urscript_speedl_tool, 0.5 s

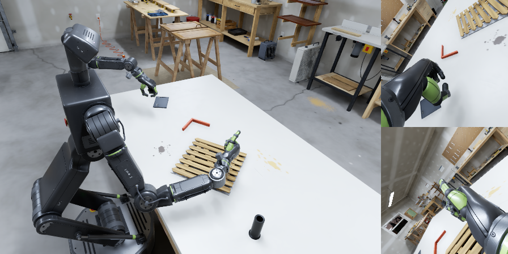R 191 717 916, -24 -11 97, 96 -16 22, 0, tips 66 94 79, 22 35 65, 6 32 58, -12 29 53, -27 35 68. L -221 769 1352, 0 100 -1, -99 0 12, 4, tips 18 -33 106, 18 -61 108, 7 -44 74, -10 -40 66, -21 -39 59. Base. Camera 942, 2 59 81, 100 -4 0

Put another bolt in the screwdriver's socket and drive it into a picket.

speedl(in_tool([0.011, 0.003, 0.000, 0.00, 0.00, 0.00]), a=5) # right
rq_move(254) # right
set_thumb([0.000, 0.000, 0.000]) # right
set_index([0.000, 0.000, 0.000]) # right
set_middle([0.000, 0.000, 0.000]) # right
set_ring([0.000, 0.000, 0.000]) # right
set_little([0.000, 0.000, 0.000]) # right
speedl(in_tool([0.000, -0.001, 0.000, 0.00, 0.00, 0.00]), a=5) # left
rq_move(244) # left
set_thumb([0.000, 0.000, 0.000]) # left
set_index([0.000, 0.000, 0.000]) # left
set_middle([0.000, 0.000, 0.000]) # left
set_ring([0.000, 0.000, 0.000]) # left
set_little([0.000, 0.000, 0.000]) # left
set_base([0.000, 0.000, 0.000])
